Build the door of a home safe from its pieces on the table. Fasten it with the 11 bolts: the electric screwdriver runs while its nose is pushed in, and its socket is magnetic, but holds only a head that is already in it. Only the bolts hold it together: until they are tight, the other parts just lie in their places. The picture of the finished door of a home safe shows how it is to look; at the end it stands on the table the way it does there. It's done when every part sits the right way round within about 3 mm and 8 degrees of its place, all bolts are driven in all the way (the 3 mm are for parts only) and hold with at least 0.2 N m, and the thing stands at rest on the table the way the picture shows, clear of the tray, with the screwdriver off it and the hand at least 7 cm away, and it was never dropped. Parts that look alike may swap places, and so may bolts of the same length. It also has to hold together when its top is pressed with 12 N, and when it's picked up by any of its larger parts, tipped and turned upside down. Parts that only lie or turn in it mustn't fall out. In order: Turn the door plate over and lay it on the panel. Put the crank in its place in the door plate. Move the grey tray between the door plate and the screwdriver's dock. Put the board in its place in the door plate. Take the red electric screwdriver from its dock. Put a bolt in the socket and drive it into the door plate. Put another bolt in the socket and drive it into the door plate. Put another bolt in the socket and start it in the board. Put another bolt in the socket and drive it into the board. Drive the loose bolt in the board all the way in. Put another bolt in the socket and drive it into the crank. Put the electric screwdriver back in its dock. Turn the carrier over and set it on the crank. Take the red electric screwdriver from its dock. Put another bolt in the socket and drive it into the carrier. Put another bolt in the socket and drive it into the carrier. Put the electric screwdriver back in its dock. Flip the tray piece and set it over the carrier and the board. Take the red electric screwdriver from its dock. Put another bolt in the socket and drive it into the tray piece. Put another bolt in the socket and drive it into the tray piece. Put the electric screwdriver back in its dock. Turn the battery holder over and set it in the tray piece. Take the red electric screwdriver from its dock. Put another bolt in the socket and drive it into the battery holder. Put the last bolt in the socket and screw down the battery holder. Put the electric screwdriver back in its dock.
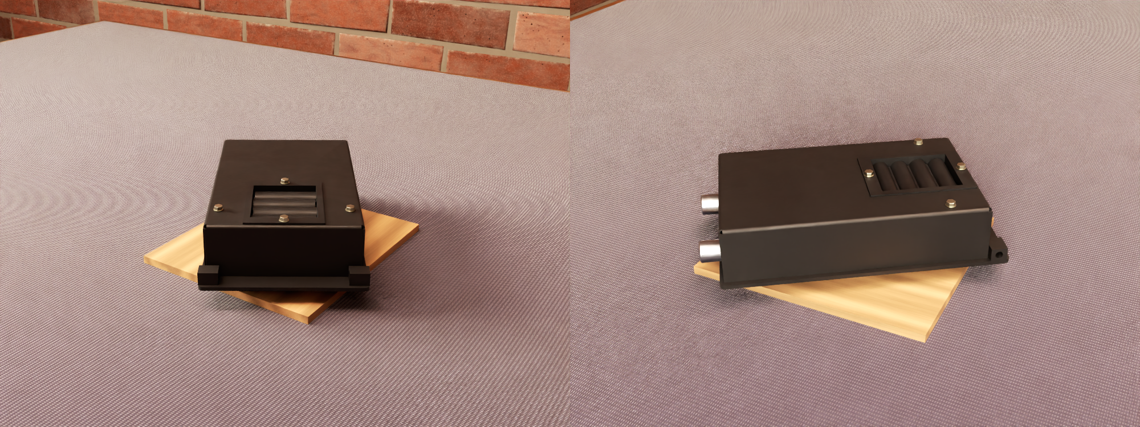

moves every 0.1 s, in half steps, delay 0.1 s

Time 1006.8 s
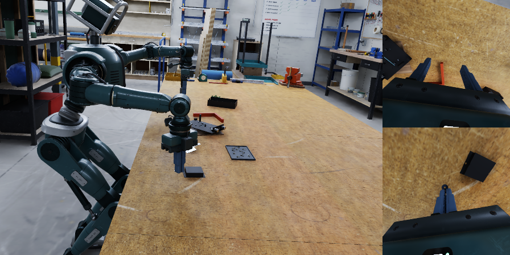C518 R499624505504600502573496568003e422564510 L496602711499600499498501600072e442555763

R526494609501480496500e522490507
R526492609502480494500
R526492606503480495500
R525494603502480497500
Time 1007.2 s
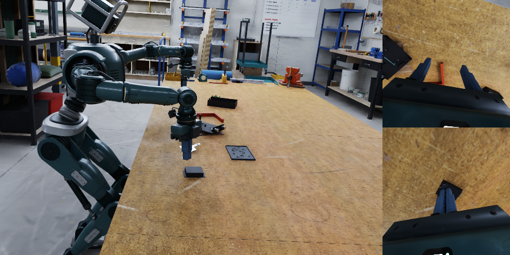C518 R505622532507600503561493579003e428562512 L496602711499600499498501600072e442554763

R527492600501480496500e543490519
R526492599501480496500
R523494602501480496500
R521496605499480494500
